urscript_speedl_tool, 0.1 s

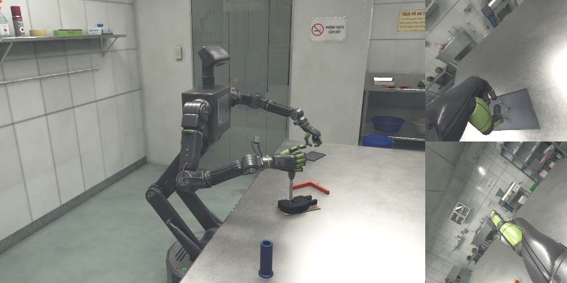R 357 489 1395, 78 -9 62, 62 0 -79, 0, tips 65 95 80, 22 52 81, 5 50 80, -12 48 78, -30 55 81. L 594 686 2043, 3 100 -2, -90 4 44, 4, tips 18 -33 106, 18 -60 108, 6 -43 74, -10 -40 66, -21 -39 60. Base. Camera 749, -1 30 95, 100 2 0

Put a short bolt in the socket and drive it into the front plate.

speedl(in_tool([0.000, 0.000, 0.000, 0.00, 0.00, 0.00]), a=5) # right
rq_move(255) # right
set_thumb([0.000, 0.000, 0.000]) # right
set_index([0.000, 0.000, 0.000]) # right
set_middle([0.000, 0.000, 0.000]) # right
set_ring([0.000, 0.000, 0.000]) # right
set_little([0.000, 0.000, 0.000]) # right
speedl(in_tool([0.000, 0.000, 0.000, 0.00, 0.00, 0.00]), a=5) # left
rq_move(245) # left
set_thumb([0.000, 0.000, 0.000]) # left
set_index([0.000, 0.000, 0.000]) # left
set_middle([0.000, 0.000, 0.000]) # left
set_ring([0.000, 0.000, 0.000]) # left
set_little([0.000, 0.000, 0.000]) # left
set_base([0.000, 0.000, 0.00])
